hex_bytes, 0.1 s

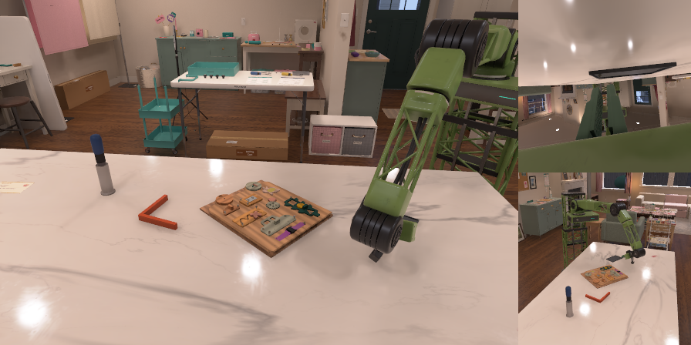R 395 557 763, 57 47 67, -80 14 58, 10. Base. Camera 593, 0 45 89, 100 0 0

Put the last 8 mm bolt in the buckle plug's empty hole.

80C7DA81D7FF7C7802E75800800800
